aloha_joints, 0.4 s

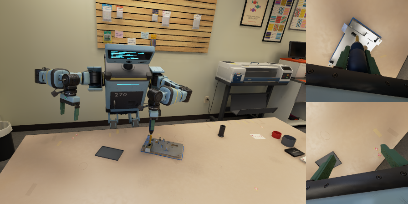R joints 145 71 -102 117 93 -97 90, 454 -382 232, 12 -12 -98, -71 -70 0, 110. L joints 114 25 -77 92 -94 100 146, 535 102 167, 0 -1 -100, -99 16 0, 34. Torso joints 370. Base. Camera 1467 -184 731, -89 27 -38, 26 96 7
[1.998, 0.439, -1.341, 1.602, -1.641, 1.754, 2.553, 0.31, 2.533, 1.237, -1.784, 2.050, 1.617, -1.689, 1.579, 1.00, 0.370, 0.000, 0.000, 0.000]

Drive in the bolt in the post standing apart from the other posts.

[1.996, 0.436, -1.342, 1.597, -1.644, 1.752, 2.550, 0.00, 2.533, 1.237, -1.784, 2.050, 1.617, -1.689, 1.578, 1.00, 0.370, 0.000, 0.000, 0.000]
